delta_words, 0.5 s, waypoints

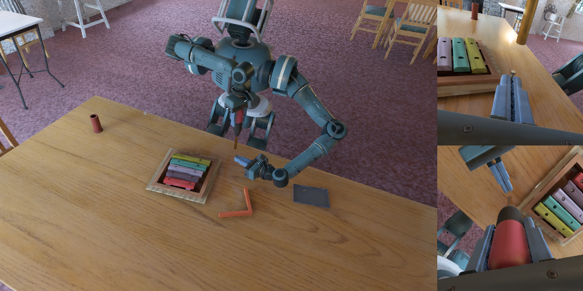R 94 668 878, -1 100 2, -79 0 -61, 35. L 109 864 866, -75 15 64, 65 0 76, 2. Base. Camera 1718, 2 67 74, 100 -3 0

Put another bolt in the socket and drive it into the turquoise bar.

R up 1 tipaway 0 close 35 L left 2 away 1 tipaway 0 close 2
